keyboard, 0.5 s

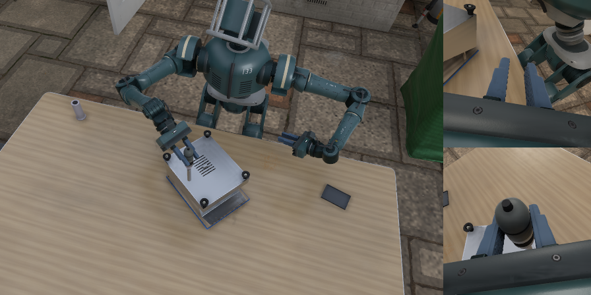R -49 968 643, 61 53 -59, -69 0 -72, 32. L 319 1117 866, -78 27 57, 60 4 80, 22. Base. Camera 1332, 5 81 58, 100 -6 0

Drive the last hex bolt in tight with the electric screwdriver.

R> a70 f4 w91 x32
